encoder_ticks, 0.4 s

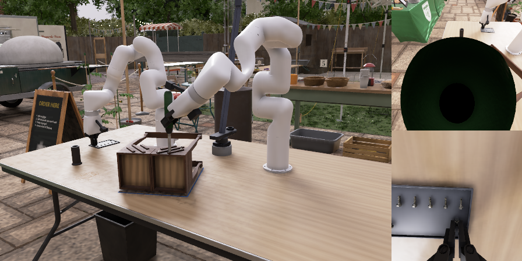R joints -87 12 25 143 -13 25 -139, 261 -685 28, 0 -3 -100, 100 -3 0, 5. L joints 3 0 2 120 57 66 70, 525 127 284, 4 -77 -63, -100 -5 0, 29. Camera 1466 958 544, -77 -59 -23, -60 80 -3
1060,2182,2333,3675,1898,2337,472,5,2077,2043,2073,3413,2696,2802,2846,29

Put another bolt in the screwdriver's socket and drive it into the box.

1062,2180,2334,3682,1897,2334,475,0,2077,2047,2073,3415,2695,2803,2840,0
